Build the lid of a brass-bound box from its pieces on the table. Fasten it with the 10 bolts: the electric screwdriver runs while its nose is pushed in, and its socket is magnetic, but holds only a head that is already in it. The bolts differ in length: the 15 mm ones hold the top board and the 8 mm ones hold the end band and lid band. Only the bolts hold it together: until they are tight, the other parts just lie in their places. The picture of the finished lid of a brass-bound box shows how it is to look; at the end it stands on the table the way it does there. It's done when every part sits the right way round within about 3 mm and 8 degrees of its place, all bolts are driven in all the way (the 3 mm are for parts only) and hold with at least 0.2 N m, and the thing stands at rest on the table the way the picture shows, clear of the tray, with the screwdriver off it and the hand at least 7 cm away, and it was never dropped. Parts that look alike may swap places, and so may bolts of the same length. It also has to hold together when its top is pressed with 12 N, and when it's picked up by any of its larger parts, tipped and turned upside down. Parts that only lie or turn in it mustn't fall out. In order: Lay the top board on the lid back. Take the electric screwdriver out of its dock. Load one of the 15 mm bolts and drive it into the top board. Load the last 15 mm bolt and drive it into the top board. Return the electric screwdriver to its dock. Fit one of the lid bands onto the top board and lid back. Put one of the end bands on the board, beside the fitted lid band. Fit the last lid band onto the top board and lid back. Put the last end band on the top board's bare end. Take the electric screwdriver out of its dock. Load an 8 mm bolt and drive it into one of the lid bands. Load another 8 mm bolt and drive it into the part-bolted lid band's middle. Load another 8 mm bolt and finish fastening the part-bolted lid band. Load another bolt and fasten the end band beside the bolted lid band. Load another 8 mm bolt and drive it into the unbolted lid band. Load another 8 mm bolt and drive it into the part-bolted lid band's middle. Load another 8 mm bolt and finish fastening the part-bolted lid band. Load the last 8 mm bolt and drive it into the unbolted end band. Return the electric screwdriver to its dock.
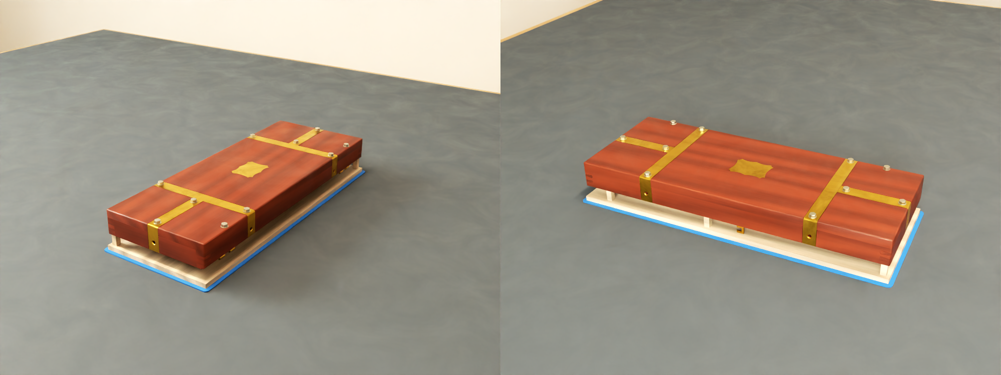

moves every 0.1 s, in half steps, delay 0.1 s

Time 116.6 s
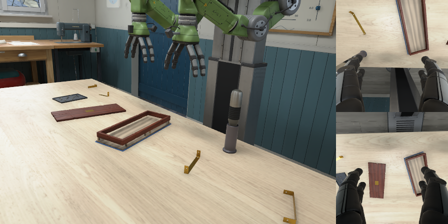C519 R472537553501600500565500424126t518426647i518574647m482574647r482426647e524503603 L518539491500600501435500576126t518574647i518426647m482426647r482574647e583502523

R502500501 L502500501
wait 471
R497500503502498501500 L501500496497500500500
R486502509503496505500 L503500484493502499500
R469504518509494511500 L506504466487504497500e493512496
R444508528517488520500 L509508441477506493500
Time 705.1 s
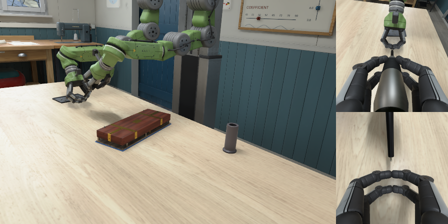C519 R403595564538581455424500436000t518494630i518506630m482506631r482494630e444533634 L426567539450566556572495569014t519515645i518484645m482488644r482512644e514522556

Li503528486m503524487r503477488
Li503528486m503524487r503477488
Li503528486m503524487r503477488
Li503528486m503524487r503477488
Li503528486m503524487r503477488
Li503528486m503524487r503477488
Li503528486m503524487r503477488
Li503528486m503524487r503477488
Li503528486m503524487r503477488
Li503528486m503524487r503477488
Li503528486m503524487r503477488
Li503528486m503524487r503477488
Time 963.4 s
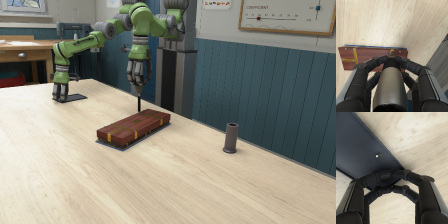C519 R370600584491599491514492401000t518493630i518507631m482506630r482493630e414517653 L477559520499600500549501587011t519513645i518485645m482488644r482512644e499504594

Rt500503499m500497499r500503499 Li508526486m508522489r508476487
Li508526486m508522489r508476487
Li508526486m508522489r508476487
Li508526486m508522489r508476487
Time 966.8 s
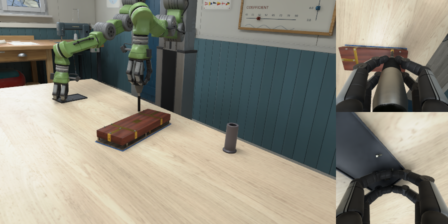C519 R370600584490599491514492401000t518494631i518507631m482506630r482493631e414517654 L477558520499600500549501587011t519513644i518485645m482488644r482512644e499504594

R499486504 L488482516505500510500i508527486m508522489r508476486e501504498
R502478507500502497500 L477490530511502518500i508527486m508522489r508476486
R509462505498506496500 L463500542518504529500i508527486m508522489r508476486e507514501
R516446503498510490500 L451508553522504535500i508527486m508522489r508476486
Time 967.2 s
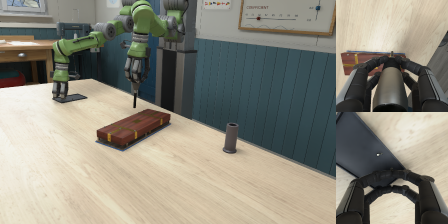C519 R370597584491599491512492401000t518494631i518507631m482506630r482493631e414518654 L473556524489599506550501587011t519513644i518485645m482488644r482512644e500505594

R526434501494516482500 L445518563526504541500i508527486m508522489r508476486e511518509
R537432500493524475500 L441522568527504545500i508527486m508522489r508476486e509528511
R548442502489530467500e497482516 L440524570529504546500i508527486m508522489r508476486
R560462504489538458500 L438526568530504545500i508527486m508522489r508476486
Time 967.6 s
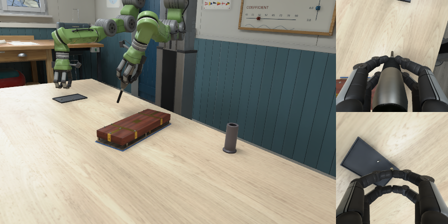C519 R377583583504599486497486401000t518494631i518507631m482506630r482493631e415513657 L460560538461589524552500585011t519513644i518486645m482488644r482512644e502510597

R567482505491542452500 L435526568529504546500i508527486m508522489r508476486
R570504502495542448500e496508517 L438526565527504545500i508527486m508522489r508476486
R567526499496540449500 L445522561526504541500i508527486m508522489r508476486
R558544500498534453500e495528509 L453520552522504532500i508526486m508522489r508476486
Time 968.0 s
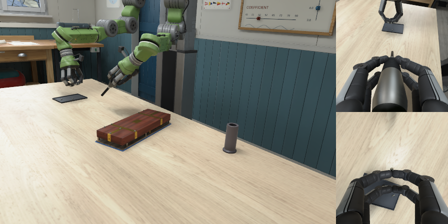C519 R392581583530592475463487408000t518494631i518507631m482506630r482493631e416513662 L446566552437565542555500584011t519513644i518486645m482488644r482512644e503515600

R547556501499528462500 L466512536514502523500i508526486m508522489r508476486
R536556502498520472500 L482504524508500515500i508526486m508522489r508476487
R523540504497514482500 Li508526486m508522489r508476487
R513524506498508490500 Li508526486m508522489r508476487
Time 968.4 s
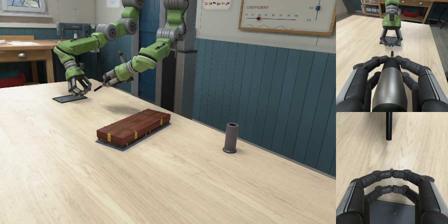C519 R401593582547582467445498417000t518494631i518507631m482506630r482493631e415519663 L439568559428550548556500583011t519513644i518486645m482488644r482512644e503520601

R506510505 Li508526486m508522489r508476486
R503502503 Li508526486m508522489r508476486
R500498503500500500500 Li508526486m508522489r508476486
R500498503 Li508526486m508522489r508476487
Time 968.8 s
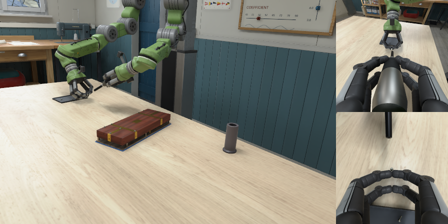C519 R402595583548581466443499418000t518494631i518507631m482506630r482493631e415521664 L439568559428550548556500583011t519513644i518486645m482488644r482512644e503520601

Li508526486m508522489r508476487
L500496503i508526486m508522489r508476487
Li508526486m508522489r508476486
Li508526486m508522489r508476486
Li508526486m508522489r508476487
Li508526486m508522489r508476487
Li508526486m508522489r508476487
Li508526486m508522489r508476486
Li508526486m508522489r508476486
Rt500503498 Li508526486m508522489r508476487
Li508526486m508522489r508476487
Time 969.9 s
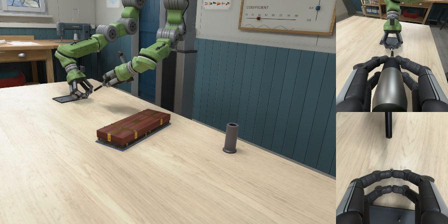C519 R402595583548581466443500418000t518494631i518507631m482506630r482493631e415521664 L439568559428550548556500583011t519513644i518486645m482488644r482512644e503520601

Li508526486m508522489r508476487
Li508526486m508522489r508476486
Li508526486m508522489r508476486
Li508526486m508522489r508476487
Li508527486m508522489r508476487
L499496504i508527486m508522489r508476486
L491496508497500495500i508526486m508522489r508476486
L481494513494500492500i508526486m508522489r508476486
